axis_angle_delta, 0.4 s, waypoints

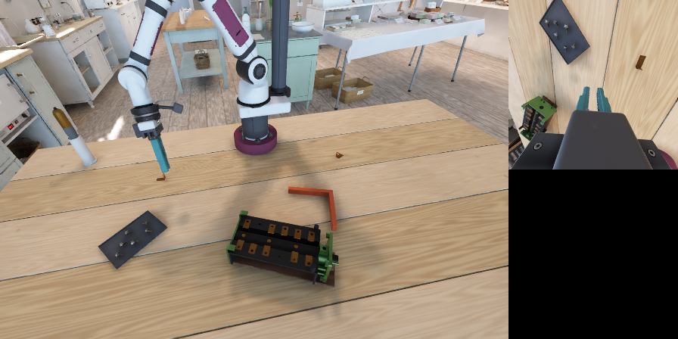R 219 -300 115, 32 6 -95, -95 -2 -32, 14. Camera 762 -117 539, -74 10 -66, 17 98 -4

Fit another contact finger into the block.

position: -7.0 -2.2 -1.5; rotation: 0.39 -0.34 -0.86 36.0
